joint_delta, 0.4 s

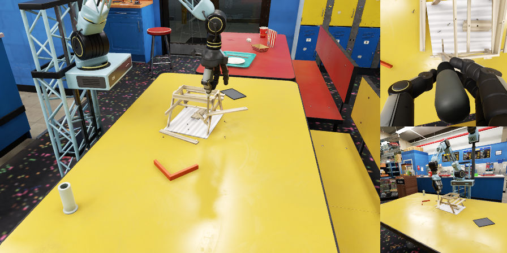R joints 35 29 29 109 -14 49 -67, 647 -117 244, -5 5 -100, 38 93 3, 23, tips 0 -21 175, 30 20 177, 0 26 178, -30 95 176. Torso joints 510. Base. Camera 730 -1325 729, -13 86 -49, 99 14 -1

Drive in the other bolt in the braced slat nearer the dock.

R520512538495464512351485t500524490i500481492m500479492 B500500500
